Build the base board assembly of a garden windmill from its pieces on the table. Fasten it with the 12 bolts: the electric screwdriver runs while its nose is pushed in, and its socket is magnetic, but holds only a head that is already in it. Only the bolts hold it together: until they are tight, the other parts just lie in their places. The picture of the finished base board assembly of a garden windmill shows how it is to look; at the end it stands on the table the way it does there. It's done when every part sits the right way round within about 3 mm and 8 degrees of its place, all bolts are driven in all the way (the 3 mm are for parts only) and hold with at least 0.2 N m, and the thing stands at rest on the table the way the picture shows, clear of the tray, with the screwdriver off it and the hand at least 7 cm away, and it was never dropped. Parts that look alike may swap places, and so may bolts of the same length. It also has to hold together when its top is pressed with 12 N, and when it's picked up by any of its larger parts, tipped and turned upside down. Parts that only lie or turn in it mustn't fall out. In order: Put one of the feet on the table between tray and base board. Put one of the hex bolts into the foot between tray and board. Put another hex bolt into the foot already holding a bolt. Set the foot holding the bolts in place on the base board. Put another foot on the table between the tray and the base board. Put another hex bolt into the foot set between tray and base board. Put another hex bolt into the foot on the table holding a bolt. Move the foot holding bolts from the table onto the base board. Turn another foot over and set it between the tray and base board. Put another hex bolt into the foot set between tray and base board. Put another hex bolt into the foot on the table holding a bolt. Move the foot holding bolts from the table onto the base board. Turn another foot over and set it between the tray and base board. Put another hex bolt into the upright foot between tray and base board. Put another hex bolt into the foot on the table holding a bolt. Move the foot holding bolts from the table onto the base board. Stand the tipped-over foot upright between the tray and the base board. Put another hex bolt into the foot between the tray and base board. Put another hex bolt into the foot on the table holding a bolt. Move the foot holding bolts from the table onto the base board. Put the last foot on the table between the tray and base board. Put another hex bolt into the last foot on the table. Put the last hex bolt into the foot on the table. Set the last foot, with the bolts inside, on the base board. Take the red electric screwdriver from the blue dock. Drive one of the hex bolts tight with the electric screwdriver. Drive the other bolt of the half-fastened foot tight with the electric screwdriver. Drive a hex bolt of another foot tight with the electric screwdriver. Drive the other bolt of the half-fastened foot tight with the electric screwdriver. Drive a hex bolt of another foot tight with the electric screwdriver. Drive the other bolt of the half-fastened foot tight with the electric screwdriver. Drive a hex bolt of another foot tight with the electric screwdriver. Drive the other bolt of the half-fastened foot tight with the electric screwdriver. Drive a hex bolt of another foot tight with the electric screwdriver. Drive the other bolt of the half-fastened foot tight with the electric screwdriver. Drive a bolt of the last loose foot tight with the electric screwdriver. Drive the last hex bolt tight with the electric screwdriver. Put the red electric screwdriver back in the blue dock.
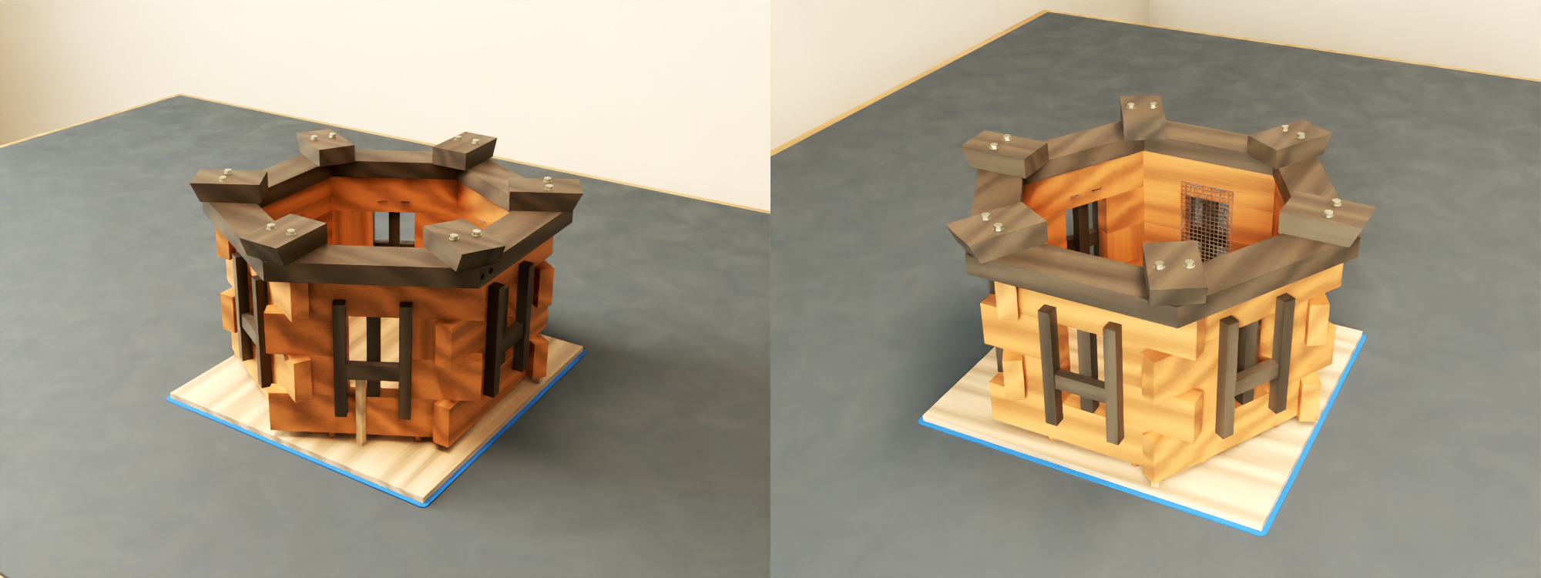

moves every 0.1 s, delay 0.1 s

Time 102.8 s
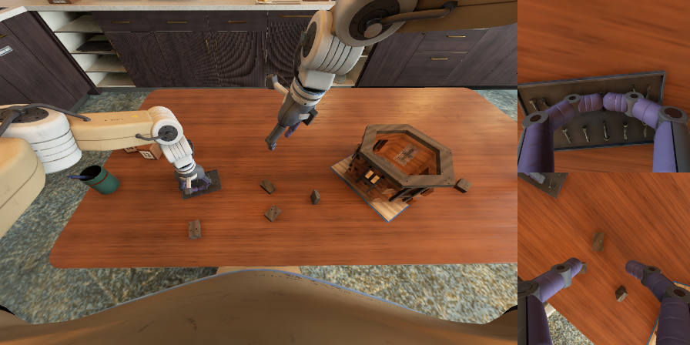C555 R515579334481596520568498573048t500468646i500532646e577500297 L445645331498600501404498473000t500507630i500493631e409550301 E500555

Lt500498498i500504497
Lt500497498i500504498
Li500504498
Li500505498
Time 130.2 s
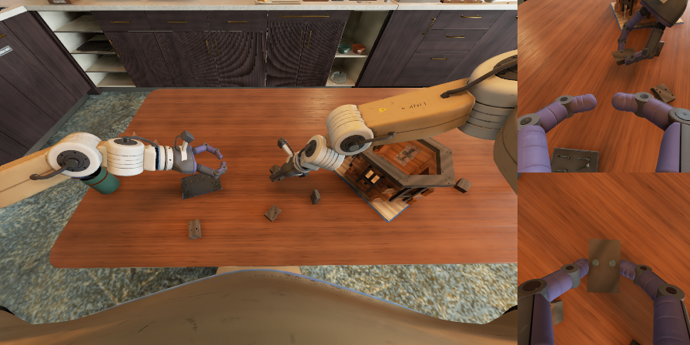C555 R521619339470586541576495565027t500478645i500522645e590530303 L475601333578552536542500409015t500516630i500485630e377563273 E500555

R526479512502508498500
R526480511502508498500
R526480510501509498500
R527480511501509498500
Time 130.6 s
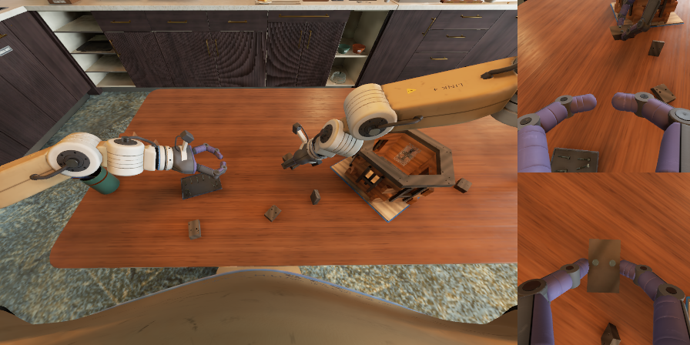C555 R532611345478586546583492555027t500478645i500522645e596524301 L475601333578552536542500409015t500516630i500485630e377563273 E500555

R527481510501509498500
R528482510501509499500
R530482510501509499500
R531483509501509499500
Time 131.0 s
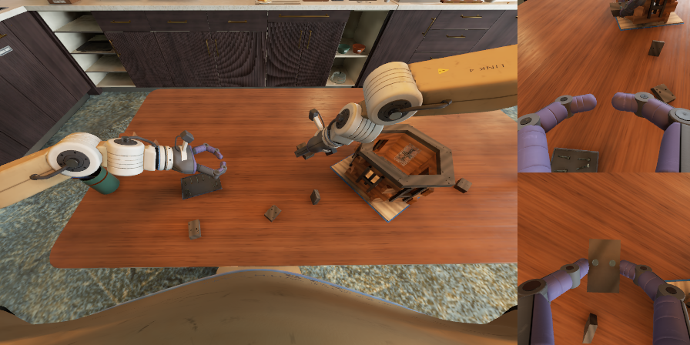C555 R543604350485586550589490544027t500478645i500522645e601519298 L475601333578552536542500409015t500516630i500485630e377563273 E500555

R532484509501510499500
R532484509501510499500
R532484509501510499500t500523490i500467483
R532483509501510499500
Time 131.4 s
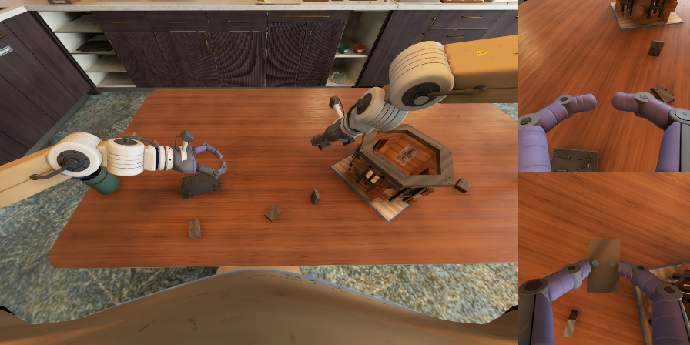C555 R557598354493585552594488531021t500481644i500518645e607516294 L475601333578552536542500409015t500516630i500485630e376563273 E500555

R532485509501510499500e508492493
R531487508501510499500i500466482
R531488507501511500500
R532488507500511500500 L500499499
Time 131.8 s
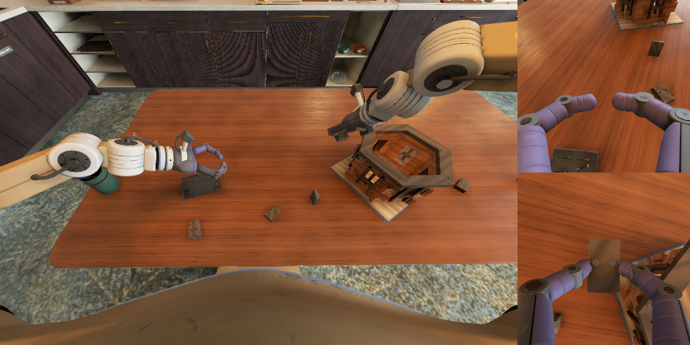C555 R570593358501585553598487517021t500481644i500518645e612514290 L475602333578552536542500409015t500516630i500485630e376563273 E500555

R533489506500511500500
R534491505500511500500
R534491504501511501500
R533491504501511501500
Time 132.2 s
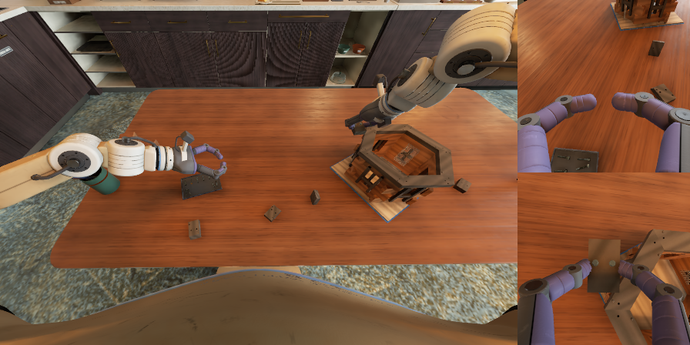C555 R584589361509585552599488502021t500481644i500518645e616513287 L475602333578552536542500409015t500516630i500485630e376563273 E500555

R534492504501511501500
R534494504500511501500
R534495504500511501500
R535496504500512502500
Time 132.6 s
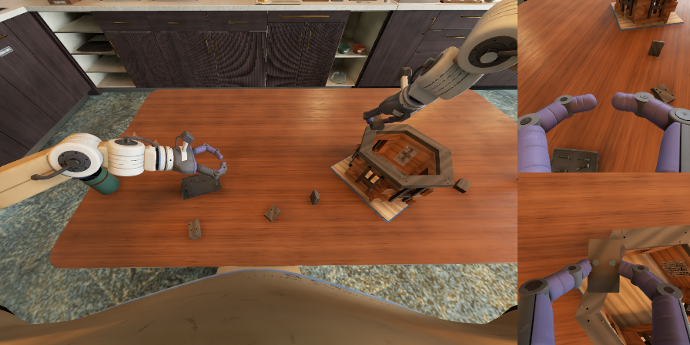C555 R599586363515585551599490486021t500481644i500518645e619514284 L475602333578552536542500409015t500516630i500485630e376563273 E500555

R534499502500512502500
R535501500500512502500
R535503500501512502500e504503497
R535504500501512503500
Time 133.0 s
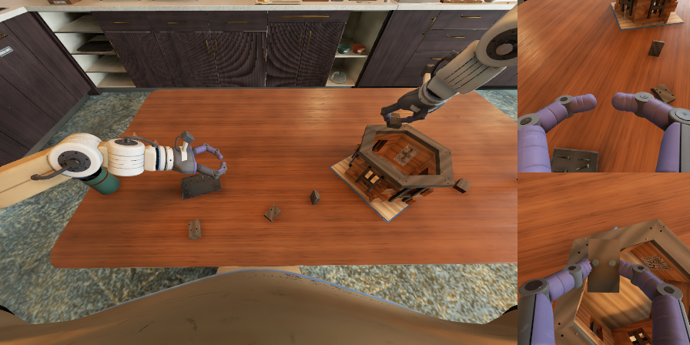C555 R614587364521586547595494470021t500481644i500518645e622516282 L475602333578552536542500409015t500516630i500485630e376563273 E500555

R533506500500512503500
R531509499500511503500
R520512499501507501500
R511513499501503500500
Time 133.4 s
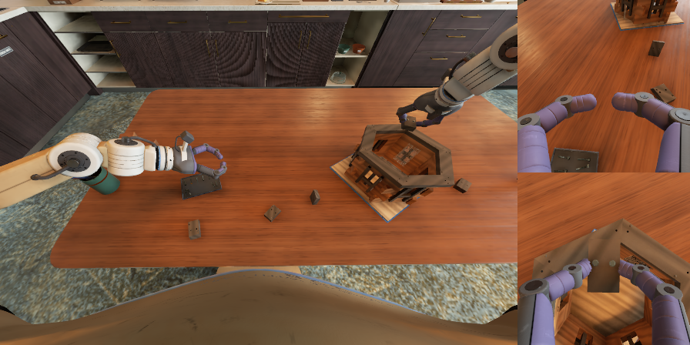C555 R627590365524587544589498455021t500481644i500518645e623518282 L475602333577552536542500409015t500516630i500485630e376563273 E500555

R503508498
hold
hold
hold
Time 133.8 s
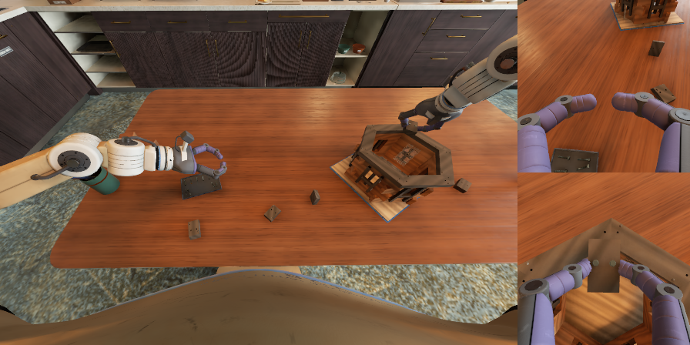C555 R629594364525586544589498454021t500481644i500518645e624520281 L475602333577552536542500409015t500516630i500485630e376563273 E500555

R499499499
hold
hold
hold
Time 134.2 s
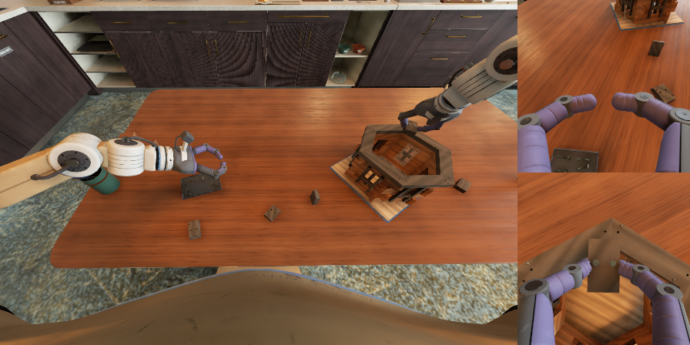C555 R629594364525586544589498454021t500481644i500518645e624520282 L475602333577552536542500409015t500516630i500485630e376563273 E500555

hold
hold
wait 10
R501498500
R503498503
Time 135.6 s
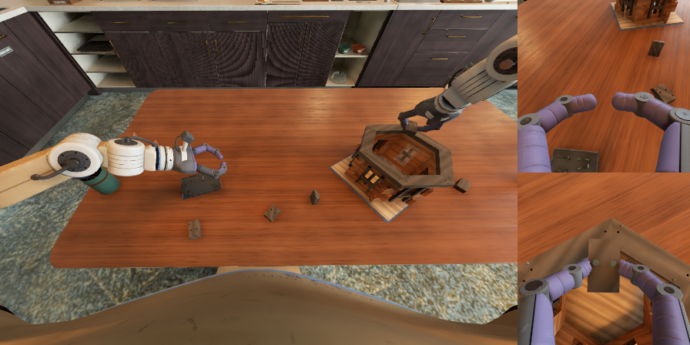C555 R629594365525586544589498454021t500481644i500518645e624520282 L475602333577552536542500409015t500516630i500485630e376563273 E500555

R507498508499501500500
R512499514
R514500518499501500500e482510519
R513502515499500500500
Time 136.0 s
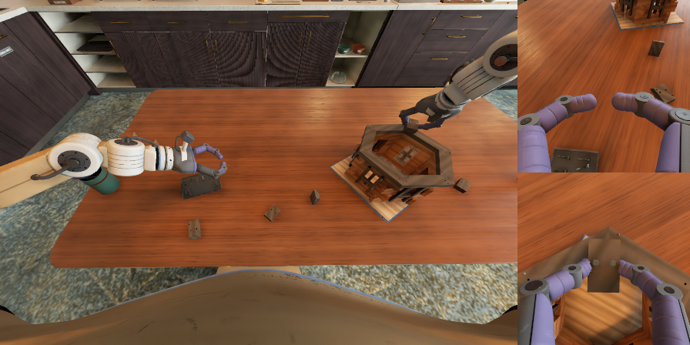C555 R633594369525587543588498453021t500481644i500518645e619522287 L475602333577552536542500409015t500516630i500485630e376563273 E500555

R509503510499500500500
R505504505
R502505500
hold
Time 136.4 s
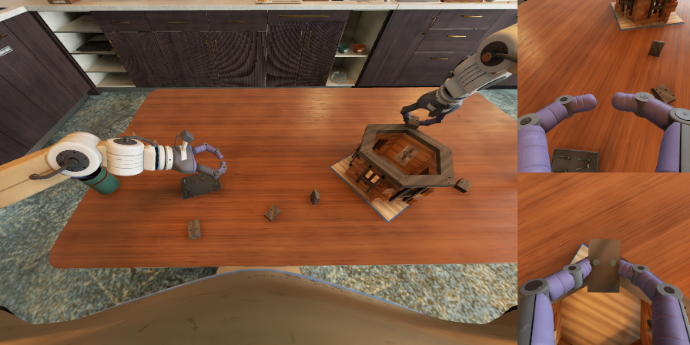C555 R636596373525588541588497453021t500481644i500518645e616524290 L475601333577552536542500409015t500516630i500485630e376562272 E500555

R500500498
hold
hold
hold
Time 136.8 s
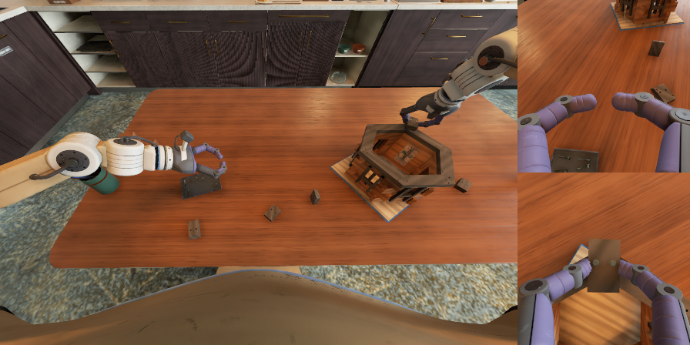C555 R637597373525587541588497453021t500481644i500518645e616524290 L475601333577552536542500409015t500516630i500485630e376562273 E500555

hold
hold
hold
hold
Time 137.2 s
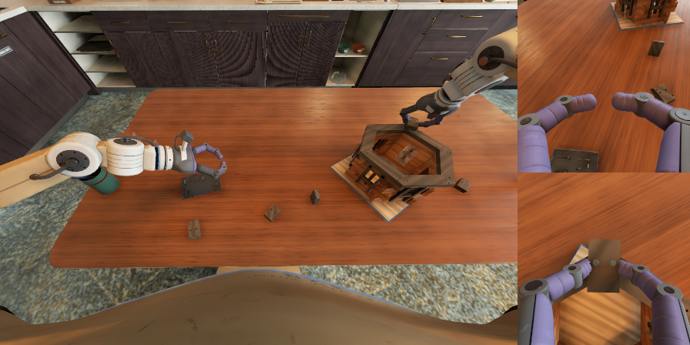C555 R637597373525587541588497453021t500481644i500518645e616524290 L475601333577552536542500409015t500516630i500485630e376562273 E500555

hold
hold
hold
hold
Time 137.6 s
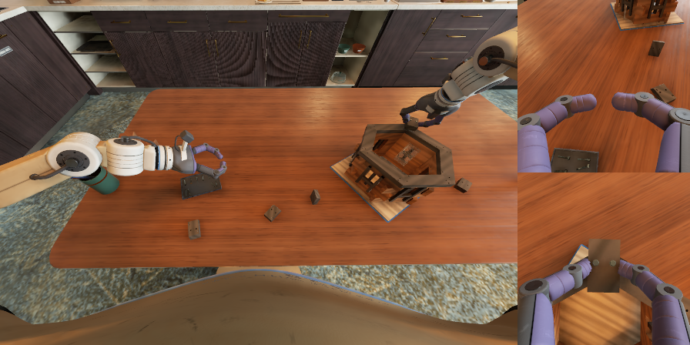C555 R637597373525587541588497453021t500481644i500518645e616524290 L475601333577552536542500409015t500516630i500485630e376562273 E500555

hold
hold
hold
R499499498
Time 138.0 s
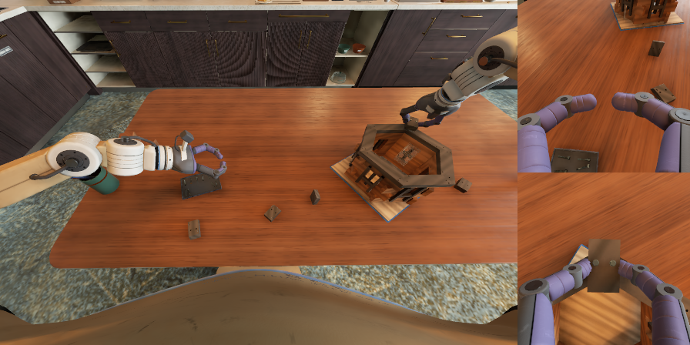C555 R637597373525587541588497453021t500481644i500518645e616524290 L475601333577552536542500409015t500516630i500485630e376562273 E500555

R500500498
R500501498
R499501498
R499501498
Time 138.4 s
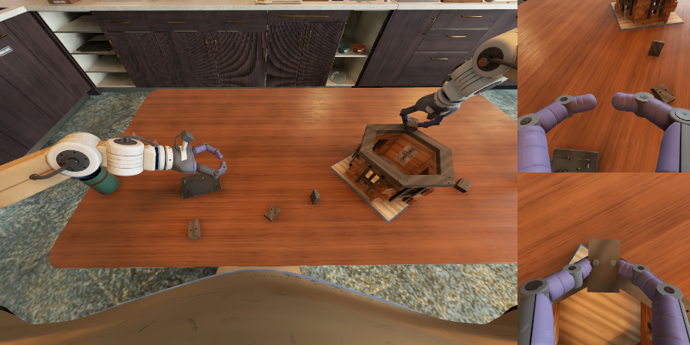C555 R637598373525587541588497453021t500481644i500518645e616525290 L475601333577552536542500409015t500516630i500485630e376562273 E500555

R499501498
R500501498
R500501498
R500500499
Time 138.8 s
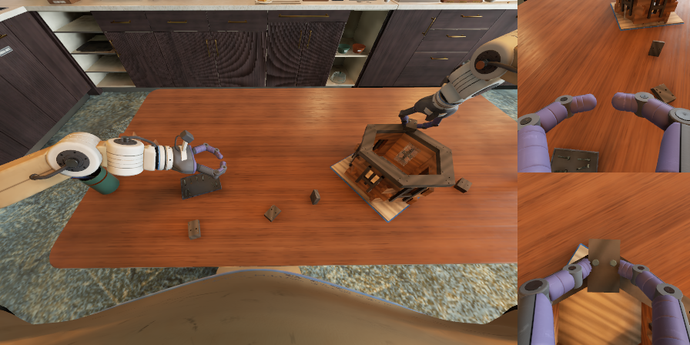C555 R637599373525587541588497453021t500481644i500518645e616525290 L475601333577552536542500409015t500516630i500485630e376562273 E500555

R499500499
hold
R499500498
hold
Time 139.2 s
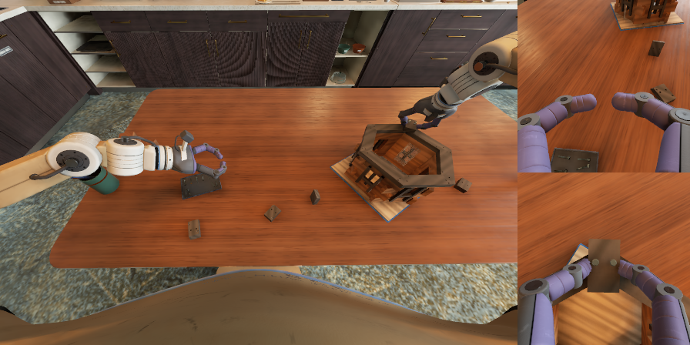C555 R637599373525587541588497453021t500481644i500518645e616526290 L475601333577552536542500409015t500516630i500485630e376562273 E500555

hold
hold
hold
hold
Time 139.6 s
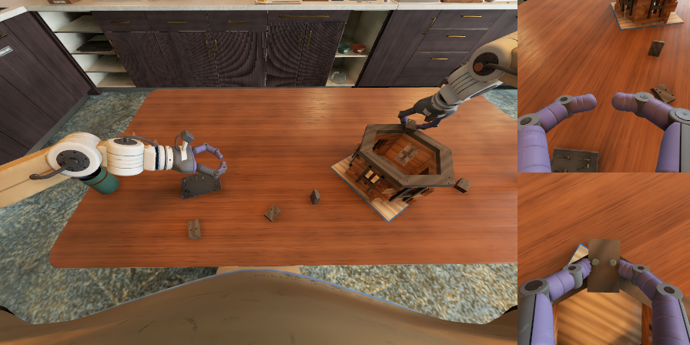C555 R637599373525587542588497453021t500481644i500518645e616526290 L475601333578552536542500409015t500516630i500485630e376563273 E500555

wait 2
Rt500513495i500480492
R500499498t500501500i500498500
Rt500498500i500502500
Rt500496500i500504500
Rt500493500i500507500
Rt500494501i500507501
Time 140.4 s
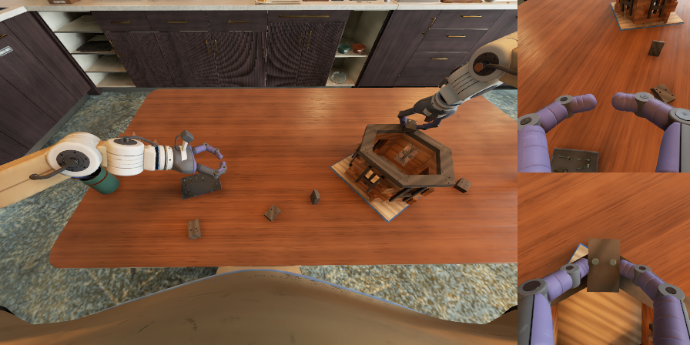C555 R637599373525588541588497453029t500477645i500522645e616526290 L475601333578552536542500409015t500516630i500485630e376562273 E500555

Rt500495501
Rt500496501
Rt500496501
Rt500496501i500501500
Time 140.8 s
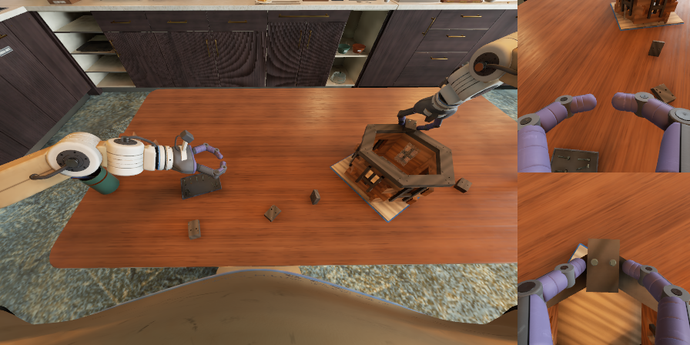C555 R637599373525587542588497453042t500470646i500529646e616526290 L475601333577552536542500409015t500516630i500485630e376562273 E500555

hold
Rt500497501
hold
hold
hold
hold
hold
hold
hold
hold
hold
hold
hold
hold
hold
hold
hold
hold
Rt500498500
hold
hold
hold
hold
hold
hold
hold
hold
Rt500499501
hold
hold
hold
Rt500499500
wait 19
R500494498t500499500
R500488498
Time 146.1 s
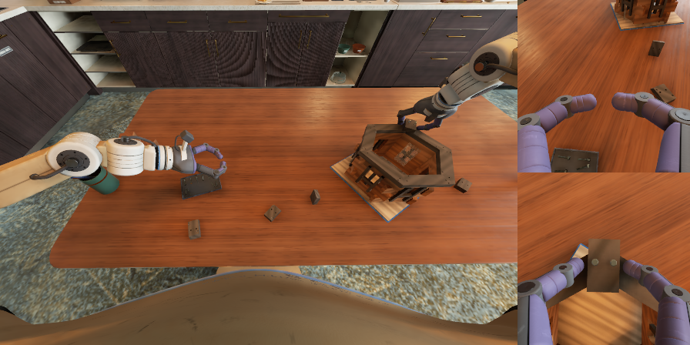C555 R637599373525588541588497453043t500469646i500529646e616525290 L475601333577552536542500409015t500516630i500485630e376562273 E500555

R503476496500501499500
R508466492501502499500i500502500
R519468483502503499500
R530478474502505498500t500499500
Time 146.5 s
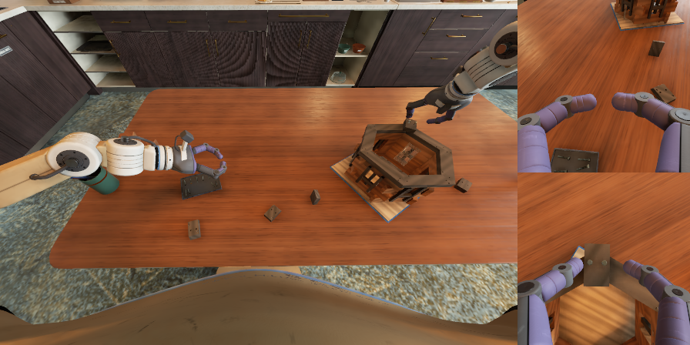C555 R641588370527587542587497451044t500469646i500530646e619520286 L475601333578552536542500409015t500516630i500485630e376562272 E500555

R538490468502506497500
R539497467503506497500t500499500i500501500
R539499466503507497500
R538499467503507497500t500499500i500502500
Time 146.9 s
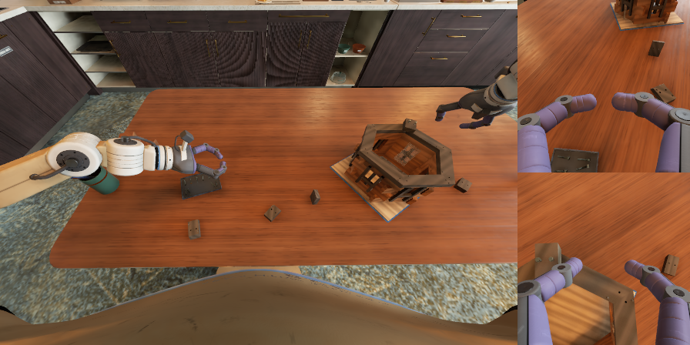C555 R657586357534584543582496443046t500468646i500531646e631520273 L475601333578552536542500409015t500516630i500485630e376563273 E500555

R539501467503506497500
R538505469503506497500t500498500i500502500
R537512470504507497500
R534521473504507496500t500498500i500502500
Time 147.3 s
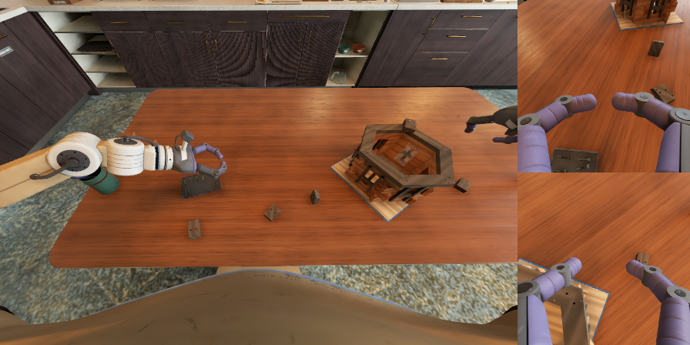C555 R673588345541580543576496436050t500466646i500533646e638525260 L475601333578552536542500409015t500516630i500485630e376563273 E500555

R531531476504507496500
R525537480504507496500t500498500i500502500
R519542483505506497500t500499500
R514543486505506497500t500499500
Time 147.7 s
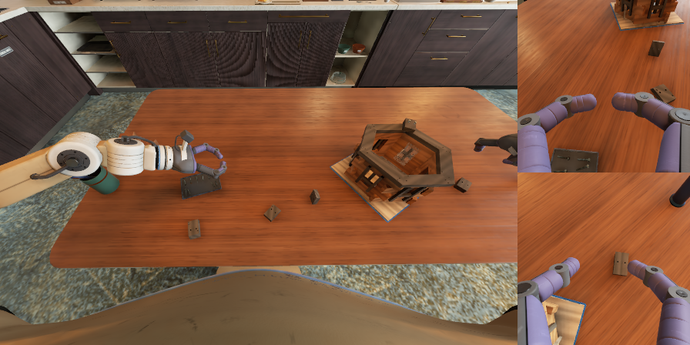C555 R685604336549576543569496428053t500465646i500535646e641532254 L475601333577552536542500409015t500516630i500485630e376563273 E500555

R513546486505505497500t500499500e500521501
R513545486505505497500 Le500497502
R511543488504504497500e496521509
R506538492503503498500
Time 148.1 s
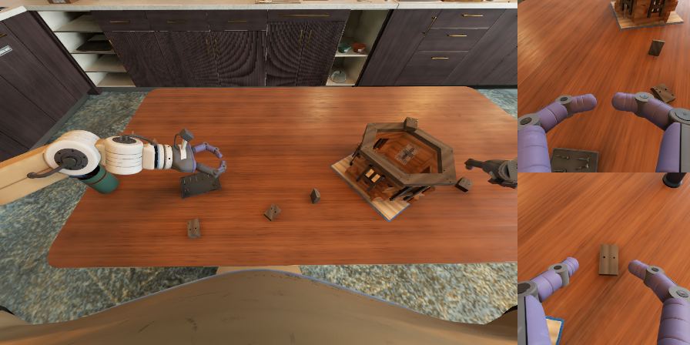C555 R691624331556571543563497422054t500464646i500535646e640538256 L475600333577552536542500409015t500516630i500485630e376561273 E500555

R502532494
R500519499
R499509499
R499502499
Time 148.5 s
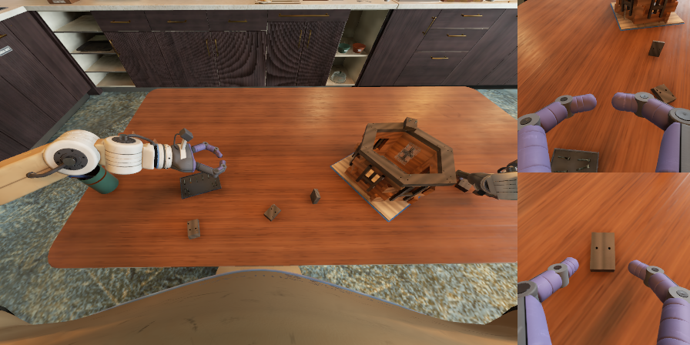C555 R692631330557570543562497422054t500464646i500535646e639544260 L475600333577552536542500409015t500516630i500485630e375561273 E500555

hold
hold
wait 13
R500499500
R503502502500499500500
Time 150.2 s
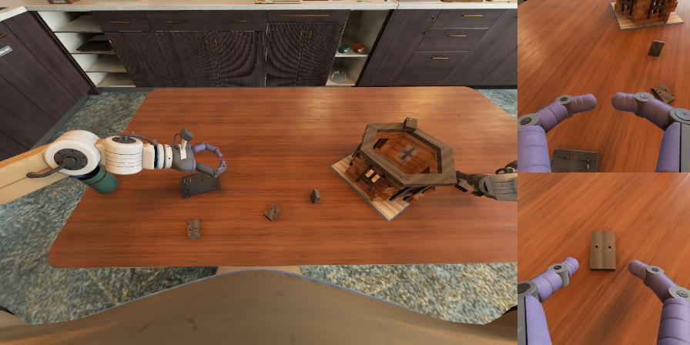C555 R692632330557570543563498422054t500464646i500535646e639544260 L475600333577552536542500409015t500516630i500485630e376561273 E500555

R506506505
R509509507e491517513
R510511508
R509510505
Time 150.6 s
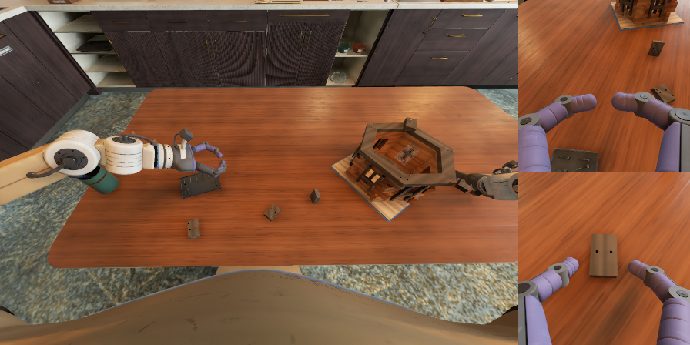C555 R696636333556571543563497423054t500464646i500535646e635550265 L475600333577552536542500409015t500516630i500485630e376561273 E500555

R506507504
hold
hold
hold
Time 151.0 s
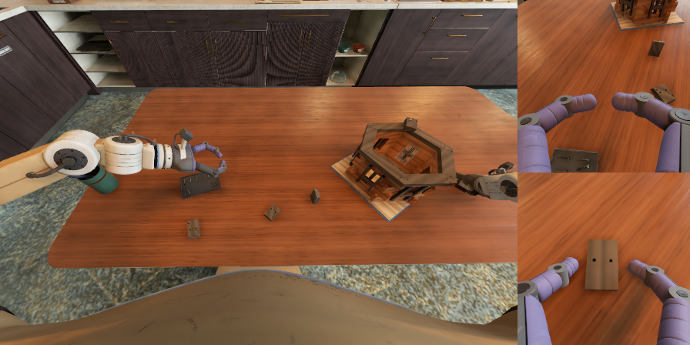C555 R698638334556570544563498423054t500464646i500535646e633553268 L475600333577552536542500409015t500516630i500485630e375561273 E500555

Rt500508500i500492500
R499498499t500512500i500489500
Rt500512500i500489500
Rt500511500i500489500
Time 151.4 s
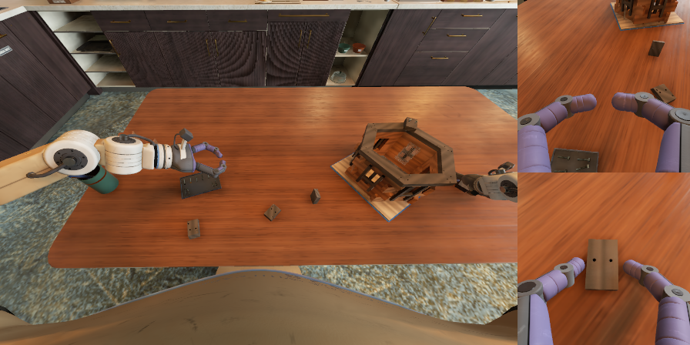C555 R698638334556570544563497423034t500475646i500526646e633554268 L475600333577552536542500409015t500516630i500485630e375561273 E500555

Rt500505499i500493499
Rt500513495i500480493
Rt500523489i500467484
Rt500526488i500463481
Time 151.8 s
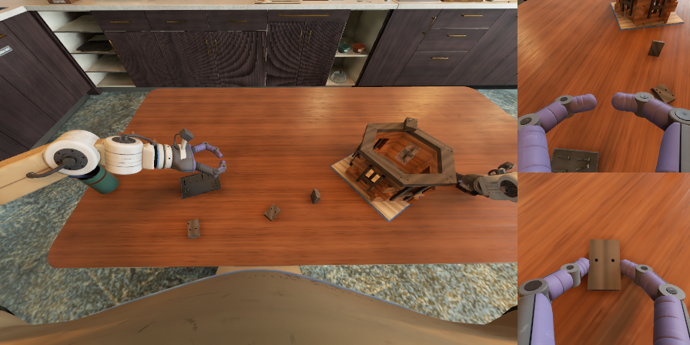C555 R698638334556570544563497423028t500479645i500523646e633554268 L475600333577552536542500409015t500516630i500485630e376561273 E500555

Rt500526488i500462481
hold
hold
hold
hold
hold
hold
hold
hold
Rt500525489
hold
hold
hold
hold
hold
hold
hold
hold
hold
hold
hold
hold
hold
hold
hold
Ri500462480
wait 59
R499496499 L499499499501501500500
R498490499i500461479 L498499499503503502500
R499481499500500499500 L497500499505504504500
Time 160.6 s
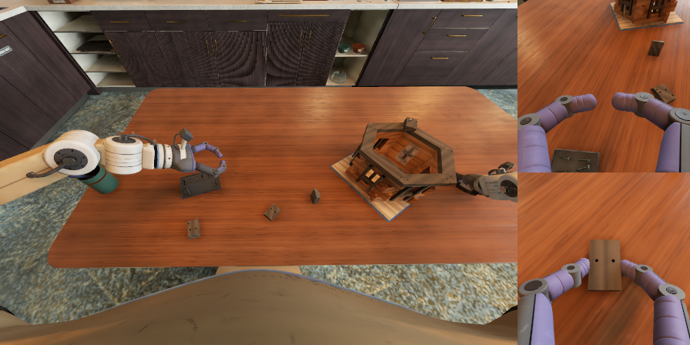C555 R698637334556570544563498423027t500479645i500522646e634552267 L475600333578552535540502408015t500516630i500485630e375561273 E500555

R502468500500500498500t500524490 L496501499507505506500
R507456501501501495500 L496501499509506508500
R515451502501502491500 L495501499512509510500
R522452503501503488500t500525489i500462480 L494502499514512512500
